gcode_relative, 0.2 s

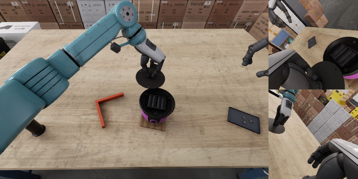R 478 -345 254, 19 9 -98, 89 41 21, 29, tips 15 25 124, 24 69 125, 6 69 125. L 558 -65 150, 0 0 -100, 21 98 0, 0, tips 16 -36 124, 16 -55 125, 7 -45 64. Base. Head 0 50. Camera 187 0 500, 64 0 -77, 0 -100 0

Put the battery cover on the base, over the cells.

T1 G91 G1 X0.0 Y0.0 Z0.0 A0.0 B0.0 C0.0 S29.5
T2 G91 G1 X-1.0 Y0.0 Z-0.1
